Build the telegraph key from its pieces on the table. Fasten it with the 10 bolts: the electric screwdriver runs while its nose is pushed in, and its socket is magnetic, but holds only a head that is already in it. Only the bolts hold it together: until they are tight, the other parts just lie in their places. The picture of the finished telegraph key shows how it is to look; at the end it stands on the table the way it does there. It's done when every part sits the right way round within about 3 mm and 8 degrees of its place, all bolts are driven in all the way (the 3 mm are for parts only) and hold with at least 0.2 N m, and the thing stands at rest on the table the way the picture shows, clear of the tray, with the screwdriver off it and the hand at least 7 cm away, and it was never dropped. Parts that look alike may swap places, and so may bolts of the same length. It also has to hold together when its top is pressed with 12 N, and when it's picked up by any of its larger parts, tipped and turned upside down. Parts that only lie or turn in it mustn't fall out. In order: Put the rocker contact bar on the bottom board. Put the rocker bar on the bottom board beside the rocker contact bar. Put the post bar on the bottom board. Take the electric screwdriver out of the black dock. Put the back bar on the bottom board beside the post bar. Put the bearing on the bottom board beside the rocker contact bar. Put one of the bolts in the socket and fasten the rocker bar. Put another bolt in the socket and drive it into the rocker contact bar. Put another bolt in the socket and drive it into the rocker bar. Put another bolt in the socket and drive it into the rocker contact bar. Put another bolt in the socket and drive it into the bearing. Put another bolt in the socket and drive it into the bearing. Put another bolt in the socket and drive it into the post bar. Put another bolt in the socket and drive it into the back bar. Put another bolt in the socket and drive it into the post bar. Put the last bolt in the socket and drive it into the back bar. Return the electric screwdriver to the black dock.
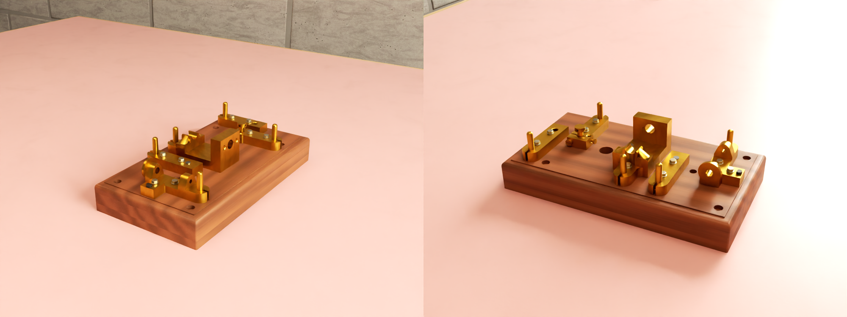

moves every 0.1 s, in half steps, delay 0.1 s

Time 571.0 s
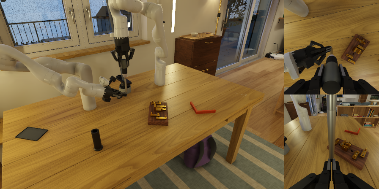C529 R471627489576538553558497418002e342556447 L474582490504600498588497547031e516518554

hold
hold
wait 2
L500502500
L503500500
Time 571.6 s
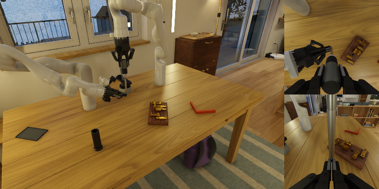C529 R471627489576538553558497418002e342556447 L474582490504600498587497549031e517518554

L504500502
L500500500
L496500498
L496500495500500500500
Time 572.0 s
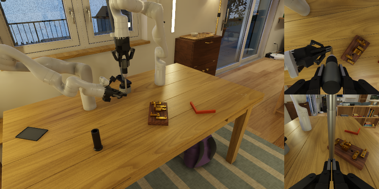C529 R471627489576538553558497418002e342556447 L474582490504600498587498549031e517517555

L501500494
L502500499
L500500500498490501500
L498500501498470501500
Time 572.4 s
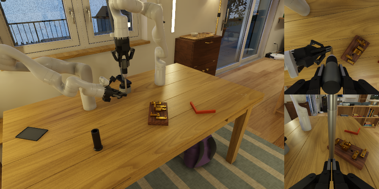C529 R471627489576538553558497418002e342556447 L474582490504600498587498549031e517518553

L499500498498450501500e486494511
L500500500498440501500e475492520
L497500500499434498500e464494523
L498500501497432500500e461492525
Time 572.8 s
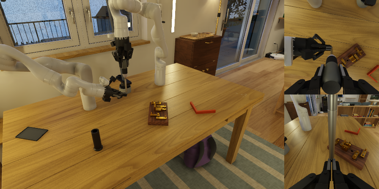C529 R471627489576538553558497418002e342556447 L474582490504600500562498578031e514518555

L500500500499432498500e458496525
L501500502498434501500e459500522
L500500500499434498500e458504518
L498500501499438498500
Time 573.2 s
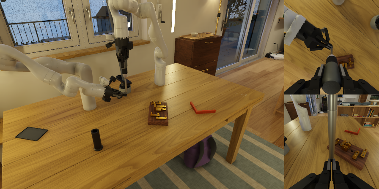C529 R471627489576538553558497418002e342556447 L473582491503600502516498599031e505517560

L499500498499444498500
L502500499500468500500
L502500499500496500500
L500500500500514500500
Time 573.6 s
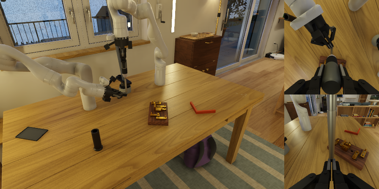C529 R471627489576538553558497418002e342556447 L472582491503600503484498599031e501518561

L498502501500518500500
L500502500500518500500
L500502500500518500500
L499502498500514500500
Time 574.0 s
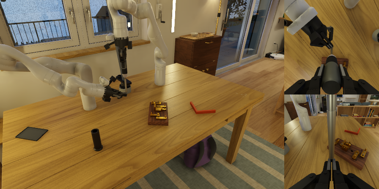C529 R471627489576538553558497418002e342556447 L472582491503600502497498600031e502518561

hold
hold
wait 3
L500498500
L500494500
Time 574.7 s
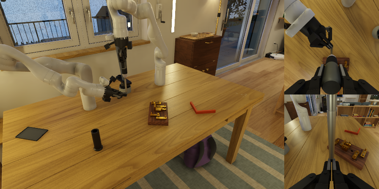C529 R471627489576538553558497418002e342556447 L472582491503600502502498600031e502518561

L500488500
L502484499
L503482500
L504486502
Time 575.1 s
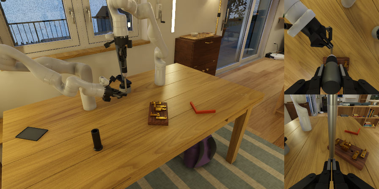C529 R471627489576537553558497418002e342556447 L472580491503600502502498600031e502518560

L501492502
L500494500
hold
hold
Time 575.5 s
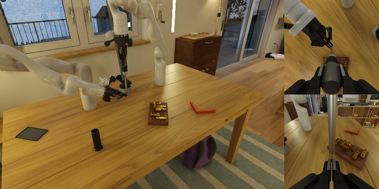C529 R471627489576537553558497418002e342556447 L473578491503600502501498600031e503518560

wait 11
L500500500
L500504500
L501508502e492498506
L501506502
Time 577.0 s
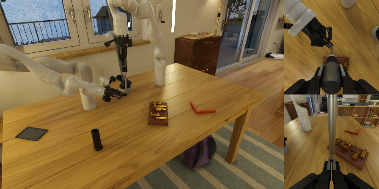C529 R471627489576537553558497418002e342556447 L473579491503600502501498600031e503518560

L500504500
L498502501
L498504501
hold
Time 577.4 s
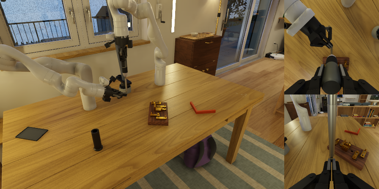C529 R471627489576537553558497418002e342556447 L473580491503600502501498600031e502518561

hold
hold
hold
hold
hold
L500500500
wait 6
L500500500
L501500502
L504500502
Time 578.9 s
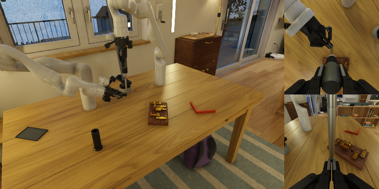C529 R471627489576537553558497418002e342556447 L473581491503600502502498600031e502518562

L500498503
L496498501
L495498496
L499498493
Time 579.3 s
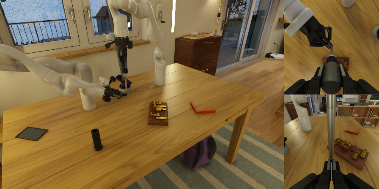C529 R471627489576537553558497418002e342556447 L473581491503600502501498600031e502517562

hold
L503498500500502500500
L500498503500520500500
L498498501500544500500
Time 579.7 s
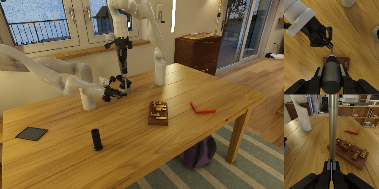C529 R471627489576537553558497418002e342556447 L473581491503600502502498600031e502518561

L499498498500558500500e527496492
L500500500500564500500e539496485
L500498500500566500500e542496482
L500498500500566500500e542500480
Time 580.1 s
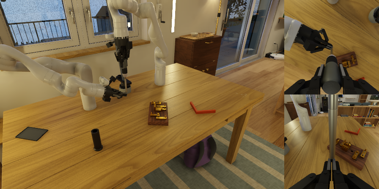C529 R471627489576537553558497418002e342556447 L473581491504600500540498591031e506517559

L500498500500566500500e541504478
L500500500501568502500e539508475
L500500500501564502500e531508478
L502500499500558500500
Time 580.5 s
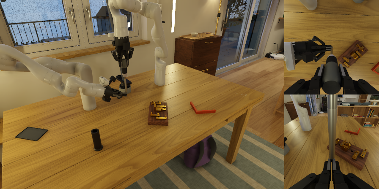C529 R471627489576537553558497418002e342556447 L473581490504600498580498560031e515518555

L498500501500544500500
L500500503500514500500
L500500500500490500500
L500500500500484500500
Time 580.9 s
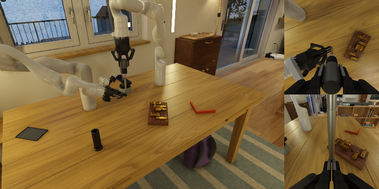C529 R471627489576537553558497418002e342556447 L474582490503600497594498534031e518518554

L498502501500484500500
L500502500500482500500
L500502500500484500500
hold
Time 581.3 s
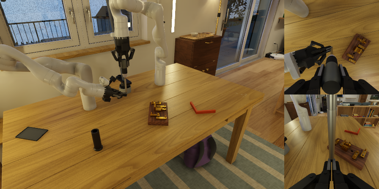C529 R471627489576538553558497418002e342556447 L474582490503600498589498546031e517518554

L500502500500498500500
hold
hold
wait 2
R500498500500500500504
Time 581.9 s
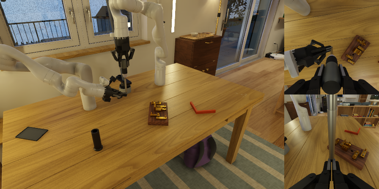C529 R471627489576538553558497418002e342556447 L474582490503600498587498549031e517518554

hold
hold
R496500498 L503498500
R491498495 L510494503
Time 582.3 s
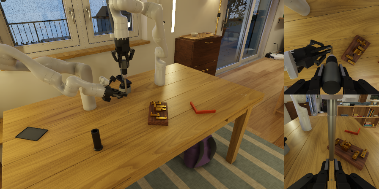C529 R471627489576538553558497418010e342555447 L474583490503600498587498549031e517518554

R483498488 L516496505
R475494481502500499500 L532504503
R468490475504500495500 L550514496
R464480473507500489500 L569528487
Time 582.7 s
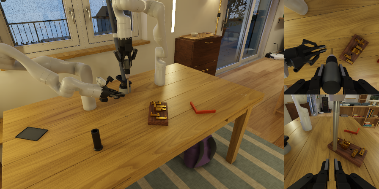C529 R466626486577537553558497418010e339555450 L479583491503600498587498549031e520516556

R461470472512500486500 L579538481
R460460471515498481540 L586544477
R461452469518498474540 L589546471
R460446471519500472540 L586544471
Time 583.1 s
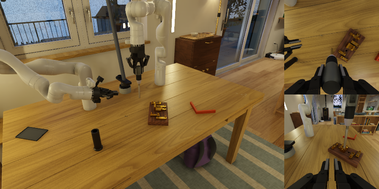C529 R457618480580523555557497418010e327563457 L496592486503600498587498549031e530514557

R455446472521500471540 L582544475
R458452475518498474529 L566544481
R468462479514498479500 L544542488
R482474486510498487500 L522542496
